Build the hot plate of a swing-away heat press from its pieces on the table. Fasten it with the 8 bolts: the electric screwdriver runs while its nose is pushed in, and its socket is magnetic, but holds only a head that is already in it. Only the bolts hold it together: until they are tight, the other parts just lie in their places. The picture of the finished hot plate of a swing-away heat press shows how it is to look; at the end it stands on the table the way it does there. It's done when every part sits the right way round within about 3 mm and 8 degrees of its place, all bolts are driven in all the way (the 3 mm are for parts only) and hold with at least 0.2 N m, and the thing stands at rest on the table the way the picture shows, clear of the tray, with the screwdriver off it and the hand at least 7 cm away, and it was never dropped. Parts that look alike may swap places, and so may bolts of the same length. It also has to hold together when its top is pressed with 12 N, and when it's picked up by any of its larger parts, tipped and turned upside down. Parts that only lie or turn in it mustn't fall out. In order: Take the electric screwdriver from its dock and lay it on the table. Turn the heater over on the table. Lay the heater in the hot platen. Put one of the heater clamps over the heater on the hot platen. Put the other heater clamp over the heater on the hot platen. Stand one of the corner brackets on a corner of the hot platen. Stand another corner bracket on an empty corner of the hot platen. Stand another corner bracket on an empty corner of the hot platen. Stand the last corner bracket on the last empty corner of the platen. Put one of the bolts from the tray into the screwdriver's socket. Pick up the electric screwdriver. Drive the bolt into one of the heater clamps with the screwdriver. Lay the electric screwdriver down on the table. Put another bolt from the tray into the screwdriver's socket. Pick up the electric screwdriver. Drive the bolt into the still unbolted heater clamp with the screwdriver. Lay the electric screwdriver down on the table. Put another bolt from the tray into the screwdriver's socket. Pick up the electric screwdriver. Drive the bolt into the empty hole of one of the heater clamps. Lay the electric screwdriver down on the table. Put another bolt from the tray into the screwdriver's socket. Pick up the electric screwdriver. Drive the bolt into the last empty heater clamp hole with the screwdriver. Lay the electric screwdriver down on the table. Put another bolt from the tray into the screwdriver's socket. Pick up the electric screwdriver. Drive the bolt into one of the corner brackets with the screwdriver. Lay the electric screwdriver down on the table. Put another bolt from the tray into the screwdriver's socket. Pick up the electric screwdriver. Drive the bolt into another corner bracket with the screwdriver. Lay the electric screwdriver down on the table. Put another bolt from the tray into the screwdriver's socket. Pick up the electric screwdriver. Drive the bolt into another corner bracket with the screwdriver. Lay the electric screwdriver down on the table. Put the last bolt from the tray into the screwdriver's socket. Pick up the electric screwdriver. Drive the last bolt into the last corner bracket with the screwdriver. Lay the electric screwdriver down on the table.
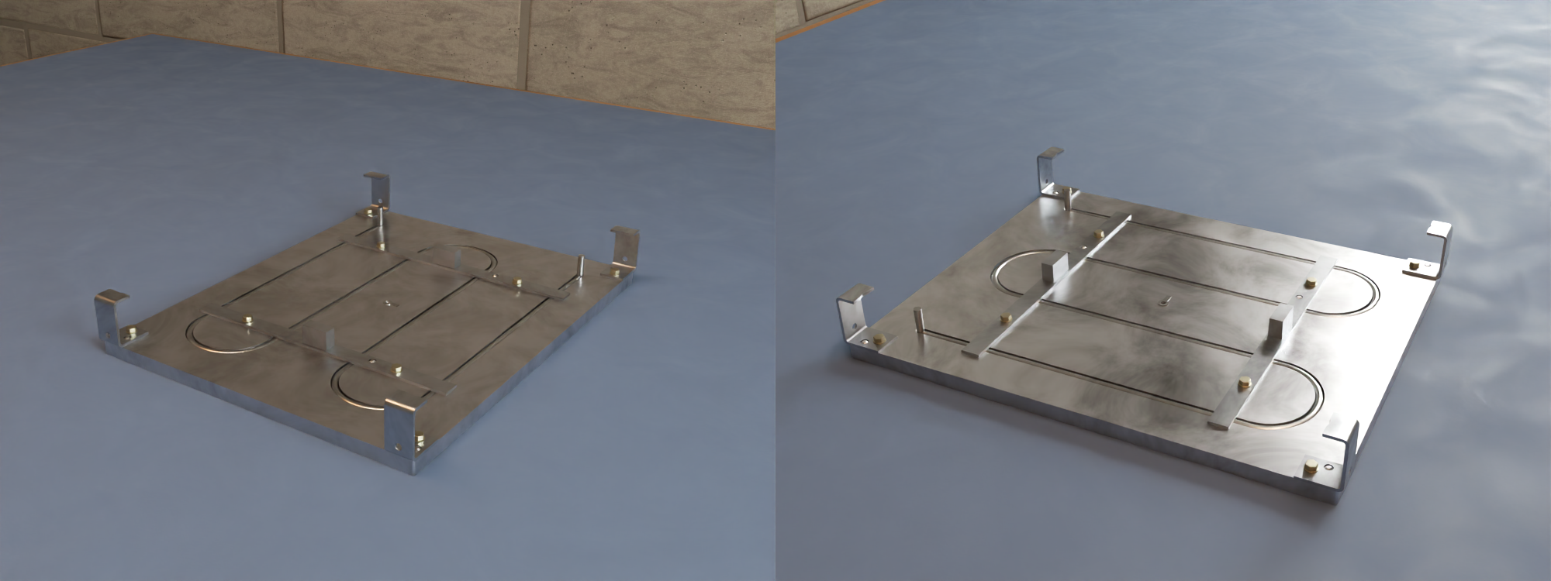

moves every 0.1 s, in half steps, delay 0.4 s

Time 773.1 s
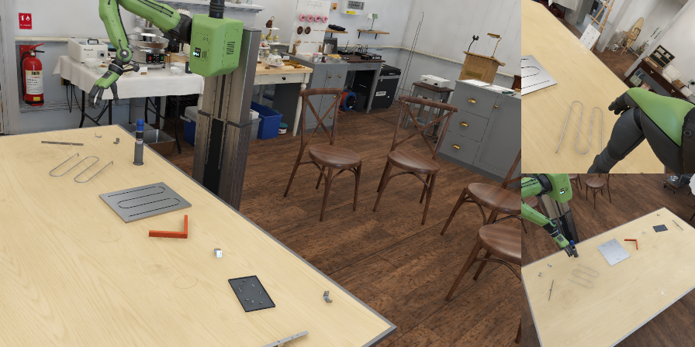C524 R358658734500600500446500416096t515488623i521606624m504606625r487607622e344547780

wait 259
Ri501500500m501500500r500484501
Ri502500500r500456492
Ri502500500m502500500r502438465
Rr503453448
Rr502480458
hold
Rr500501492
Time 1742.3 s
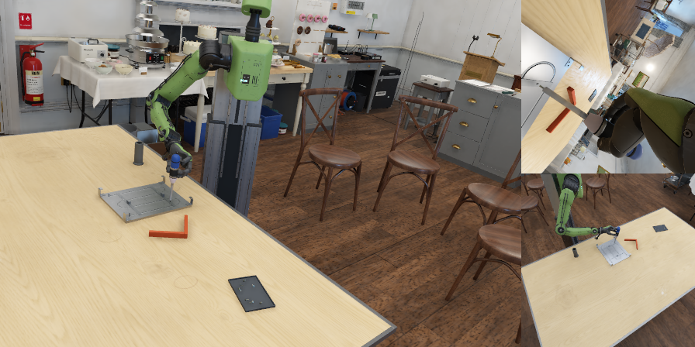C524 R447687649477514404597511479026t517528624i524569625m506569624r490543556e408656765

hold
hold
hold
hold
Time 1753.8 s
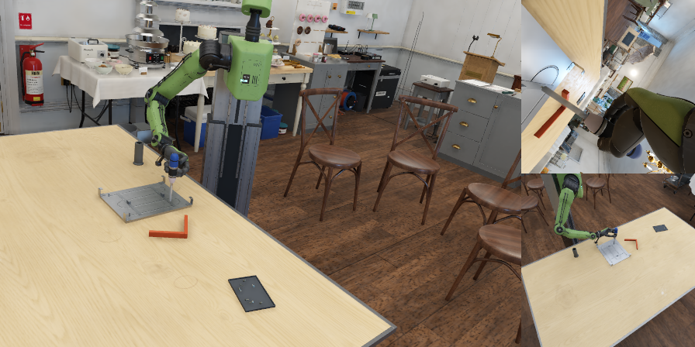C524 R445688652489504401599503489026t517528624i524569625m507569625r490543556e406654766

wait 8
Rt502525491
hold
Rt503528489i498484495m498488496
R501500504496500499500t503533486i497481494m498485495
R501502506494498499500t504536484i497478493m499482494
R501502506
hold
R500502500500502500500
R500504500t504537483
R500506500i497480493
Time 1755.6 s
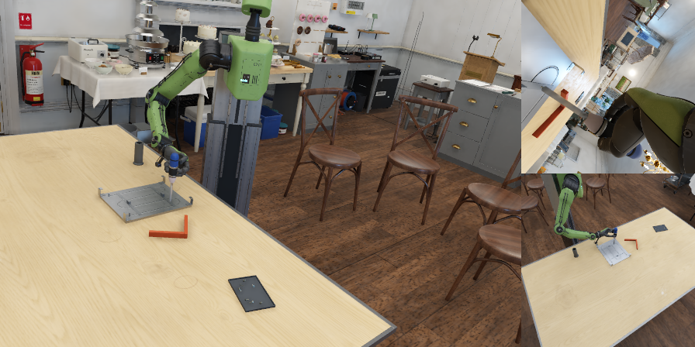C524 R445688653490502401599503490026t516528624i524568625m507569625r490543556e406654766

R500506502500502500500
R498506500
R498508500502504500500
hold
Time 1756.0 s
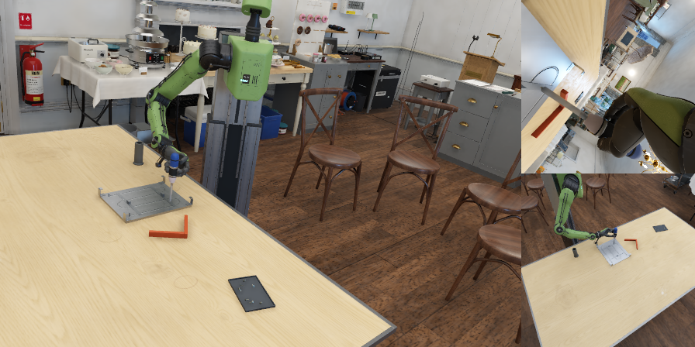C524 R445689653490501401599503490026t516528624i524568625m507568625r490543556e407654766

hold
R498506502t506537483
hold
hold
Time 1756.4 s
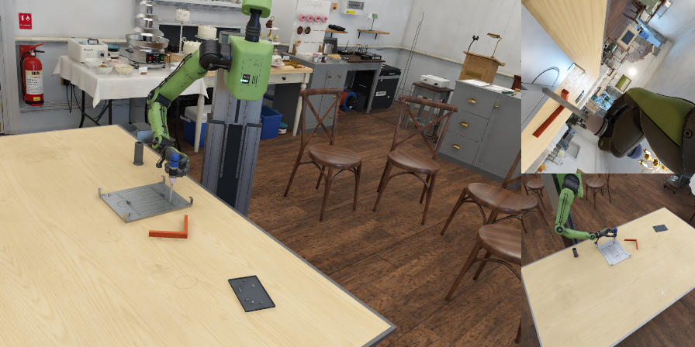C524 R446689653488501401599502488026t515528624i523568625m507569625r490543556e408655767

R498506502
Rm498482493
hold
hold
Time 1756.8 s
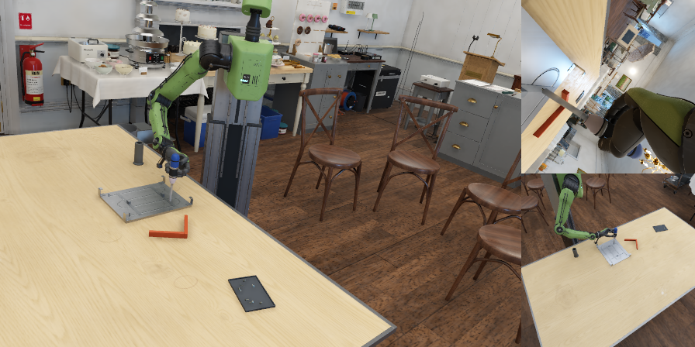C524 R446689653488501401599502488026t515528624i523568625m507569625r490543556e408656767

R498506502500502502500t507537483
R498508502
R498508502502502500500
R496506499
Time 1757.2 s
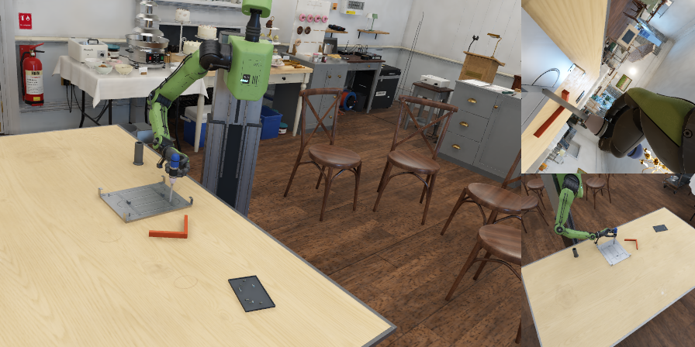C524 R446690653488501401599502488026t514528624i522568625m505569625r490543556e408656767

hold
hold
R498506502i499480494
hold
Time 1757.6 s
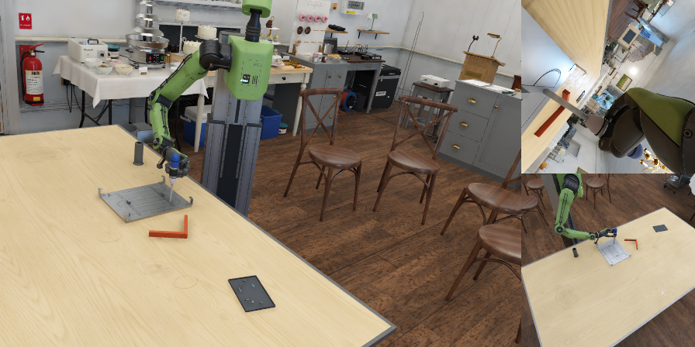C524 R446690654487501401599503487026t514528624i522568625m505569625r490543556e409656767

R498506502500502500500
hold
hold
R496508499502502500500
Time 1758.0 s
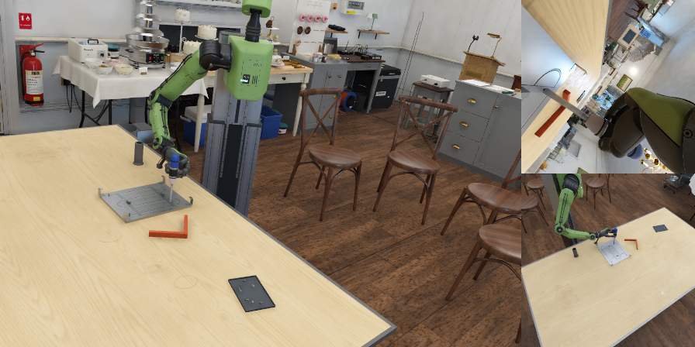C524 R446690653487501401599503487026t514528624i523568625m505569625r490543556e409656767

hold
hold
hold
R498506502502502500500t507537483
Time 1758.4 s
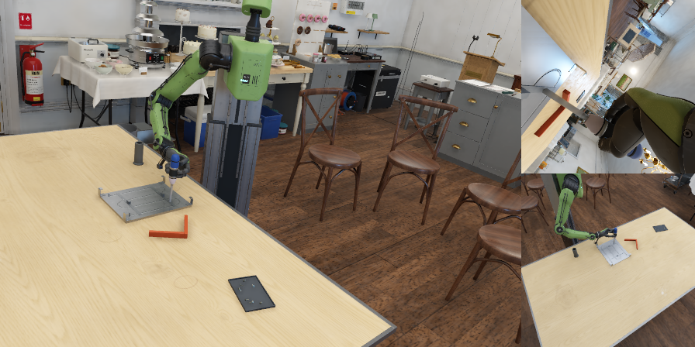C524 R446690653487501401599503487026t515528624i523568625m505569625r490543556e409656767

hold
hold
R496506499
Rt507538482m500484494
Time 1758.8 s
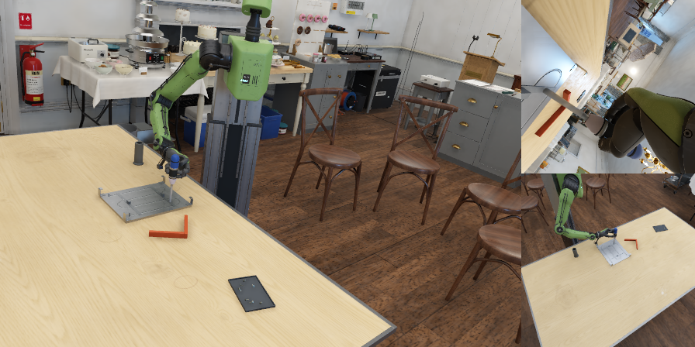C524 R446690653487501401599503487025t515528624i523568625m505569625r490543556e409656767

R500506502t507533484i498484495m500488495
Rt506532485
R499508504502502498500
Rt506533484
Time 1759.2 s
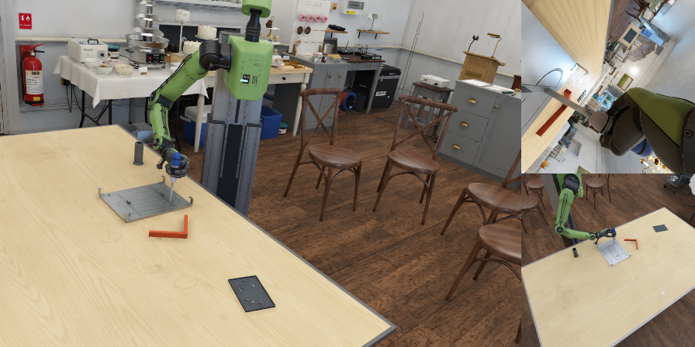C524 R445691653486501401599503487012t515535622i523562624m505561623r490543556e409657767

Rt507533484
Rm500488494
hold
Rt506532484
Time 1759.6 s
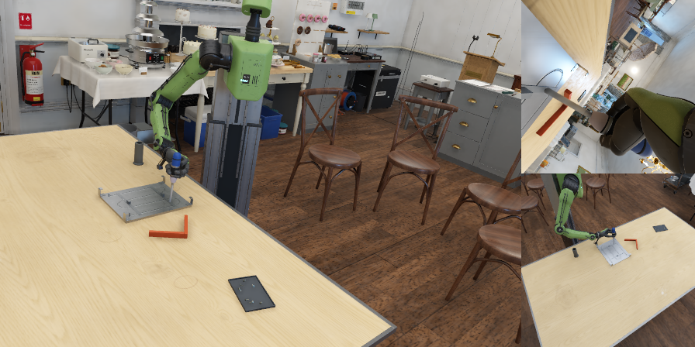C524 R445691653486500401599503486012t515534623i522562625m505560623r490543556e410657767

Rt506533483
hold
hold
Rt506532484
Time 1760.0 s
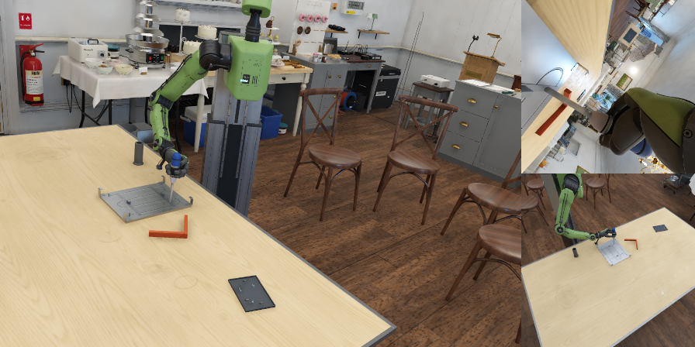C524 R445691653487500401599503487011t516534623i522561625m505560623r490543555e410657767

Rt506533483
Rt505532484
Rt505533483
Rt505532484
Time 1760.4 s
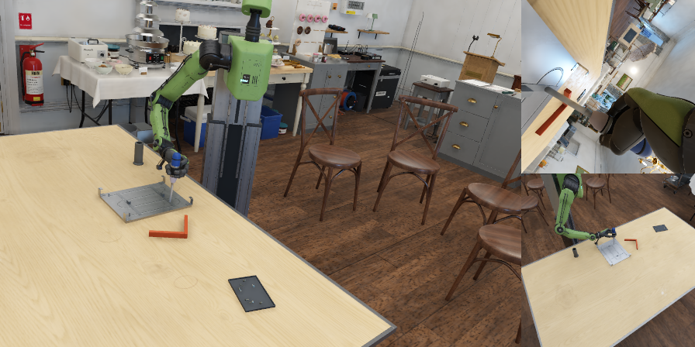C524 R445691653487500401599503487011t516535623i522561625m505560623r490543554e410657767

Rt506532484
Rt505532484
hold
hold
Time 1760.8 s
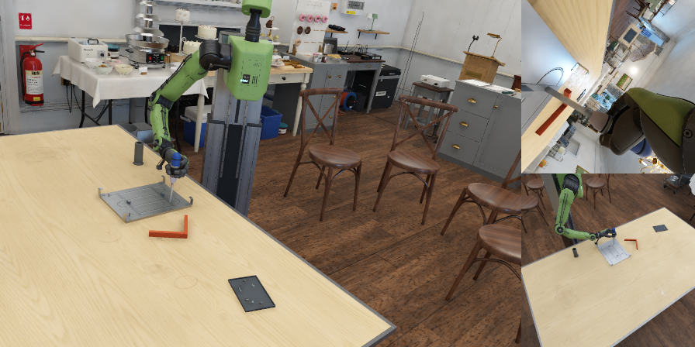C524 R445691653487499401599503487011t516535623i522561625m505560623r490543554e410657767

hold
hold
hold
hold
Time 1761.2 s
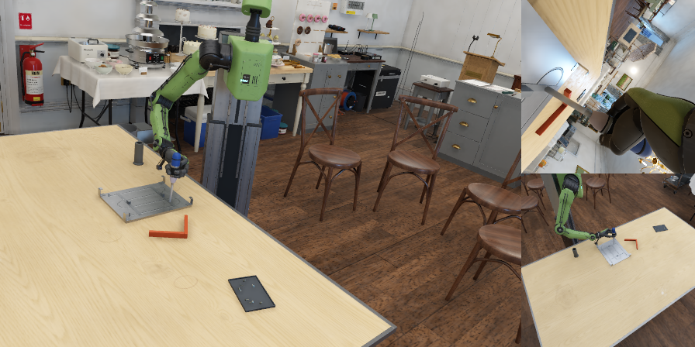C524 R445691653487499401599503487011t516535623i522561625m505560623r490543555e410657767

hold
hold
hold
hold
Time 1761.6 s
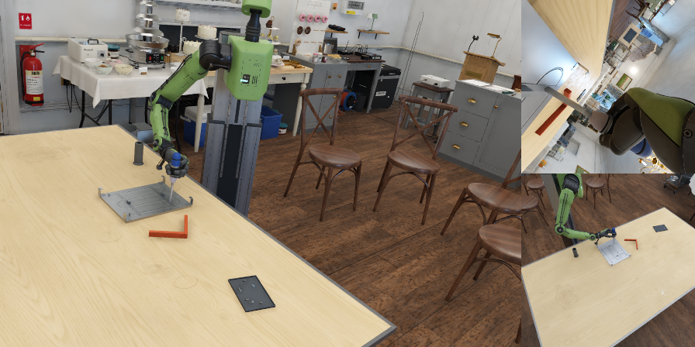C524 R445691653487499401599503487011t516535623i522561625m505560623r490543555e410657767

hold
hold
hold
hold
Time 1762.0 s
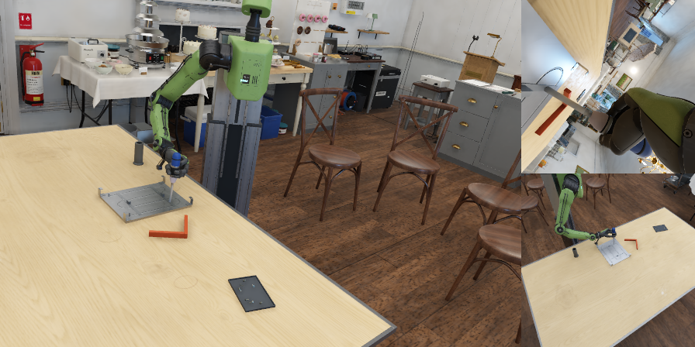C524 R445691653487499401599503487011t516535623i522561625m505559623r490543555e410657767

hold
Ri499485494
Rt504532484
hold
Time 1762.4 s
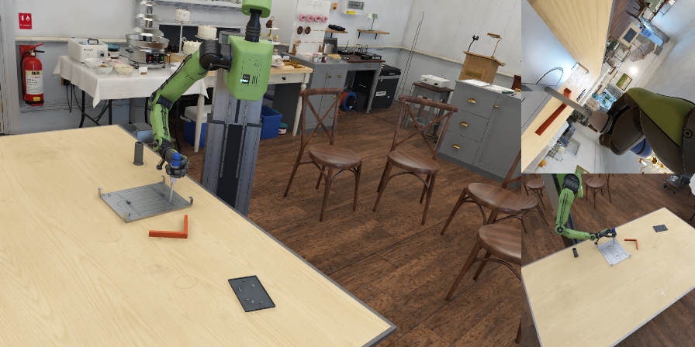C524 R445691653487499401599503487011t516535623i522561625m505559623r490543555e410657767

hold
hold
hold
hold
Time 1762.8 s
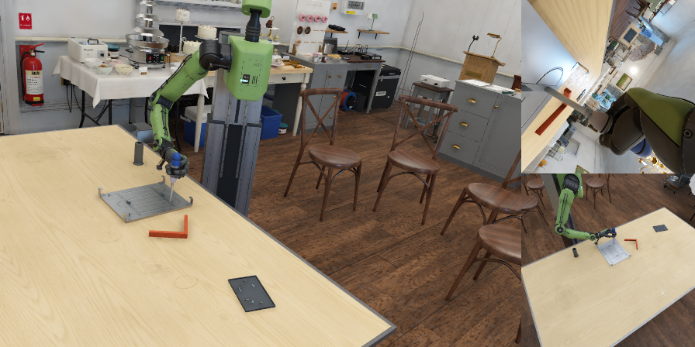C524 R445691653486499401599503486011t516535623i523561625m505559623r490543555e410657767

hold
hold
hold
R499508506
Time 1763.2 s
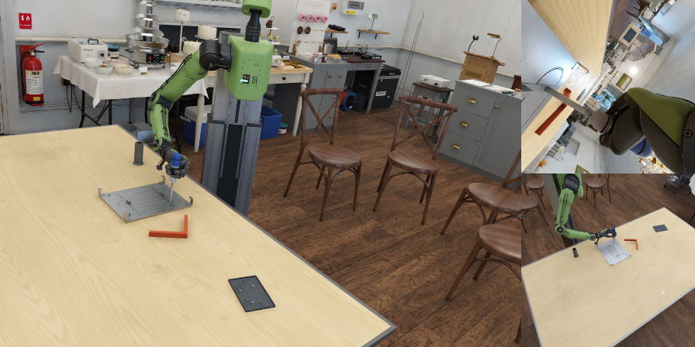C524 R445691653486499401599503486011t516535623i524561625m505559623r490543555e410657767

R499510506
hold
R499510506506504499500
hold
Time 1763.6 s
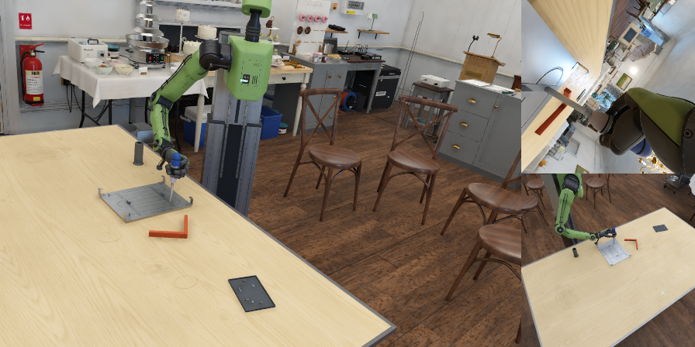C524 R445691653486499401599503486011t516535623i524561625m505559623r490543555e410657767

Rt505532484m500489494
hold
hold
hold
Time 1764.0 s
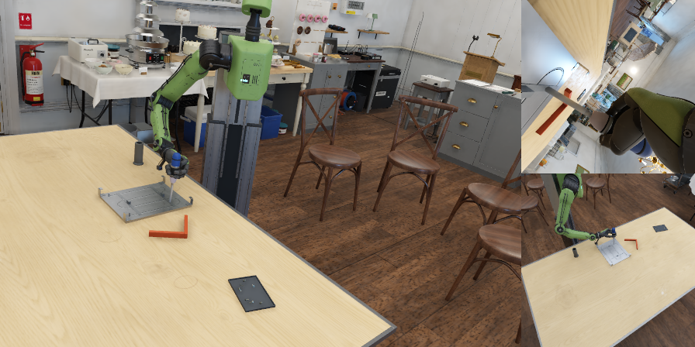C524 R445691653486499401599503486011t516535623i524561625m505559623r490543555e411657767

hold
hold
hold
hold
hold
hold
hold
hold
hold
hold
hold
hold
hold
hold
Rm500488493
hold
hold
hold
hold
hold
hold
hold
hold
Rt506532484
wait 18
Rt506530486i498486495
R498506502t505528487i498487495m499489494
R497502495t505527488i498488495m499490494
R498498489t505526489i498489496m500491495
R496498485504502499500t505525489
R497498483
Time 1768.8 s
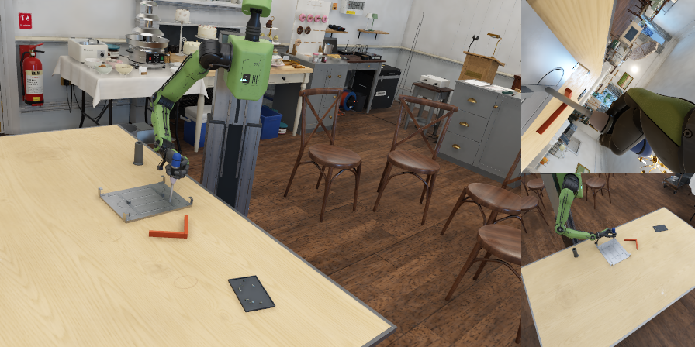C524 R445691653485499401599503485011t516535623i524561625m506559623r490543555e411657767

R495498481502502500500t504523490
R496496485t503522491
R498492489t503521492i498490497
R501486494500498498500t502522492i498488497m499489495
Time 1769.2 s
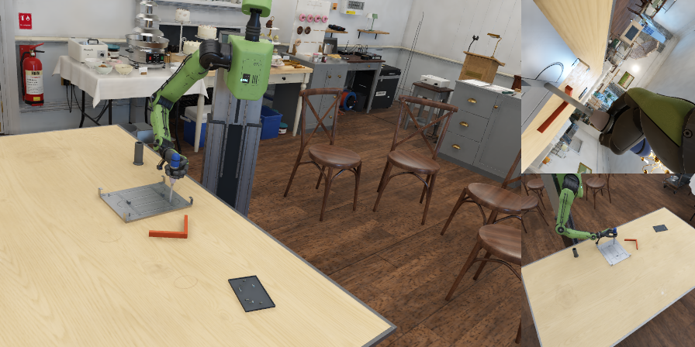C524 R445690650484500401599503484009t517536622i524561624m506559623r490543556e411657766

R502480498500496498500
R499482504500494500500i498486496
R500482510500490500500t501521491i498486495
R502484514500488500500
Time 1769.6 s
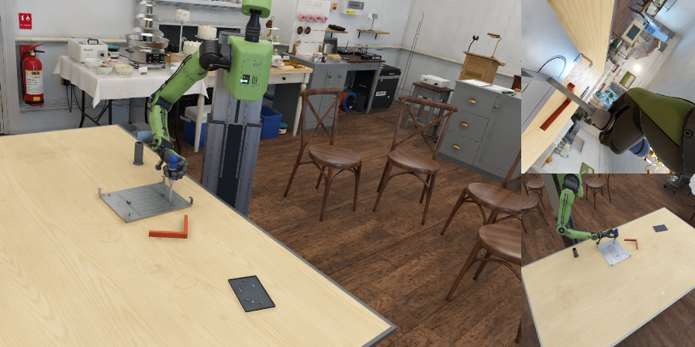C524 R443690647483502401599504484008t518538622i523561624m506559623r490543556e410658764

R505488519500488498500
R505492519500490500500
R504494521500492500500t500521491
R504496515i499487496
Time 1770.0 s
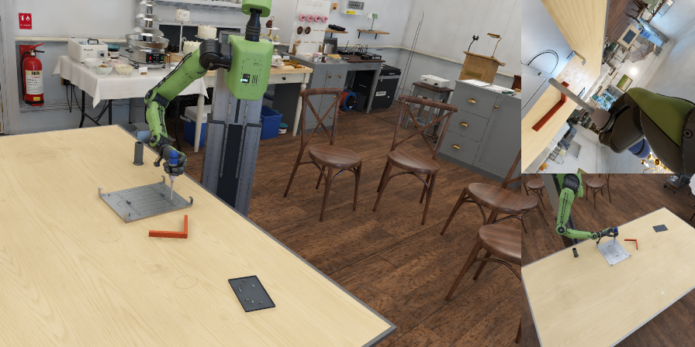C524 R444686648489502401599503489008t518538622i523561625m506559623r490543555e406654763

R503498507500498500500
hold
Ri498488496
hold
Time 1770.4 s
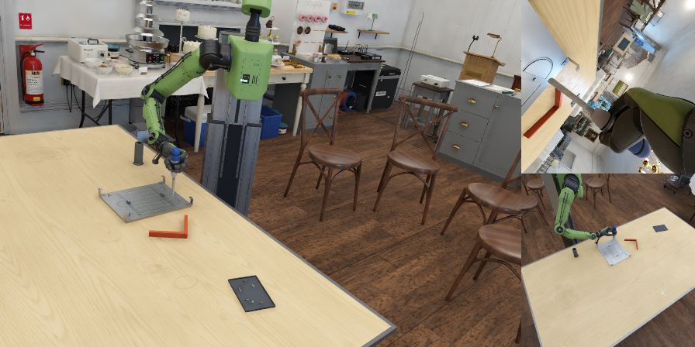C524 R445684652496502400600503496007t518538622i523561625m506559623r490543555e402650763

hold
Rt500521491
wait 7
Rt500521491
Rm499489494
hold
hold
Rt499521491
hold
hold
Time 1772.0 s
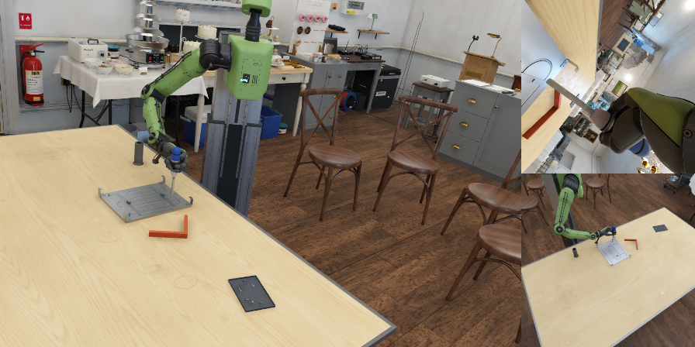C524 R445684653496502400600503496008t517537622i524560625m505559623r490543556e402650764

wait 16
Rt498521492
hold
hold
hold
hold
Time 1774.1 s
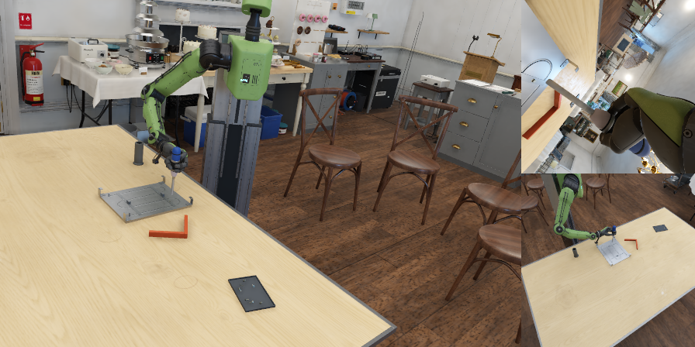C524 R445684653496502400600503496008t517537622i524560625m505559623r490543556e402650764

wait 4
Rt500522491
R500496500
R500488500
R502474500e498476500
R502458500e500460500
R502446502e500448500
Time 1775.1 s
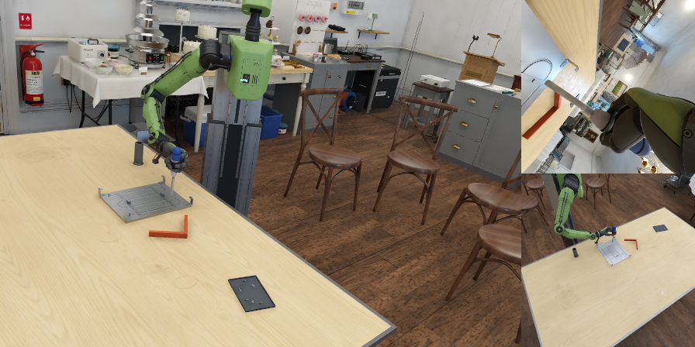C524 R445684653496502400600503496008t516537623i524560624m505559623r490543556e402650764

R500438502e500438500
R498434502e502432502
R498430502e506426503
R495428503e509424508
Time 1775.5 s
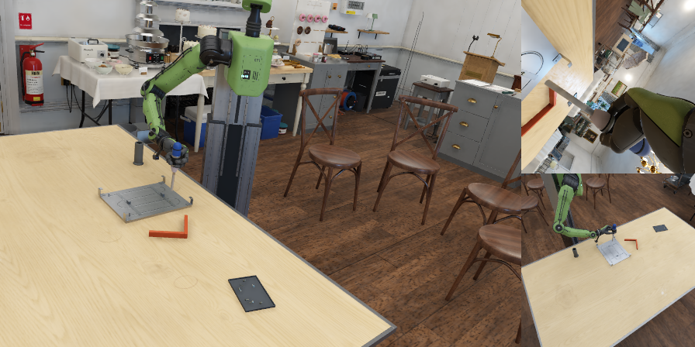C524 R445678652497502400600503497008t516537623i524560624m505559623r490543556e401645764

R495432505e514426511
R493440507e518432513
R490450509e522442516
R490466509e522456516
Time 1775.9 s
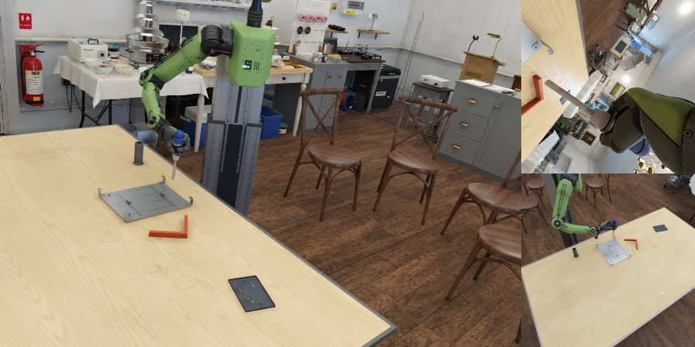C524 R446665652499502400600503499008t516537623i524560624m505559623r490543556e400633762

R493480507e518474513
hold
hold
hold
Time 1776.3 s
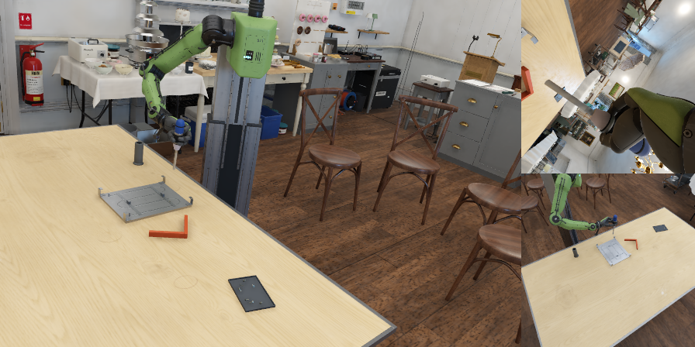C524 R446656652499502400600503499008t516537623i524560624m505559623r490543556e399623762

Rt499521491
hold
hold
R494504497506500499500
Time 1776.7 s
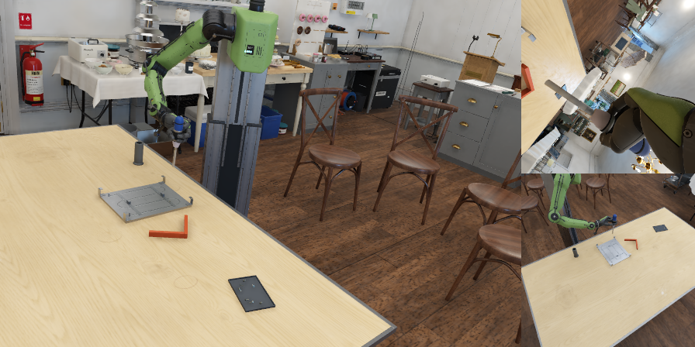C524 R445654653496502400600503496008t516537623i524560624m505559623r490543556e402619764

R479516492516504499500
R461528489526506500500t499520492
R449536489533510500500
R443536490535514498500
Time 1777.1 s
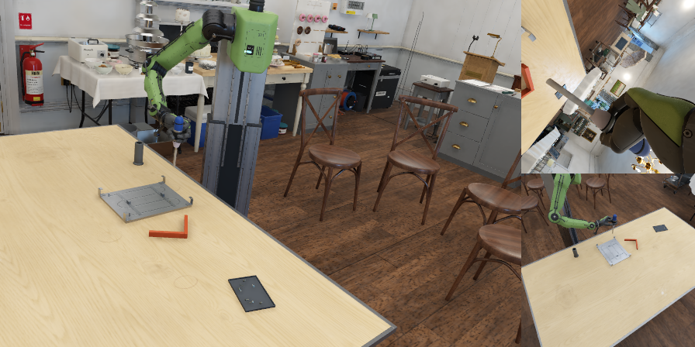C524 R445654653496502400600503496007t516537622i524560624m505559623r490543556e401619764

R442536492535518496500
R444532496534520494500
R445532501532522493500
R447530503530522493500
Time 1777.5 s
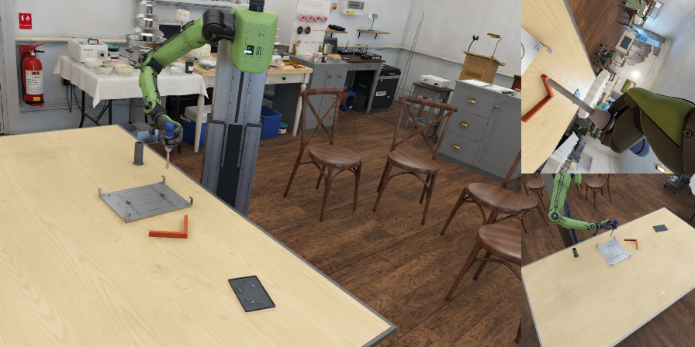C524 R436661651491521403600503491007t516537622i524560624m505559623r490543556e397615761

R448528505528524493500
R448528507526526490500t500521492i498490497m500490495
R450526508524528490500
R454522508522530490500
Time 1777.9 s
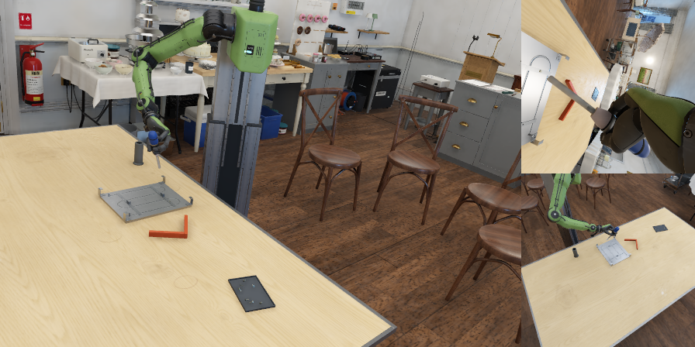C524 R424669651479544413597502478005t516538622i524558624m505557623r490543556e392609757

R456520511522530490500i498489496
R457520515520532489500
R458522517518532487500
R458522519517532487500t501521491
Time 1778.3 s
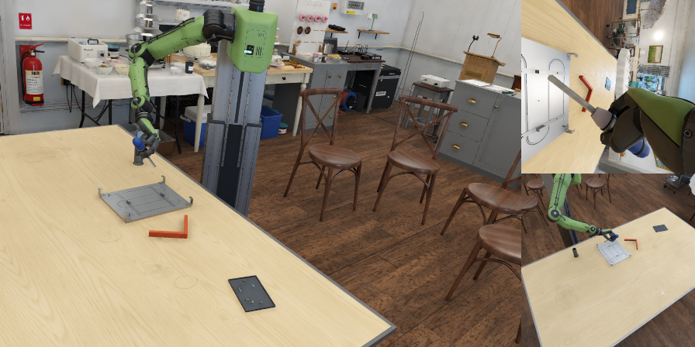C524 R412676653468560427592501460005t515538623i524559624m505557623r490543556e389605755

R458520519516532489500
R460518520514534488500
R464518518512534488500
R464518520510534488500
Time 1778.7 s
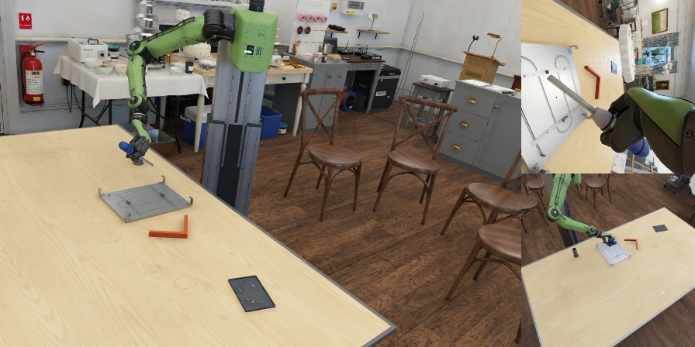C524 R403681657459573445580500440005t515538623i524558624m505557623r490543556e388603754

R464520522510534488500
R465518524508534487500
R467516525508536487500
R467514525508536487500
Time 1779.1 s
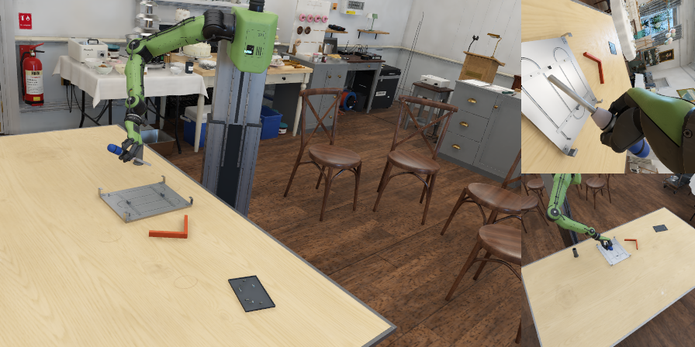C524 R394686661455581463563500423005t515538623i524558624m505557623r490543556e387601754

R469514525506536489500
R470514523504536489500
R470514523504536489500
R469514525502536490500
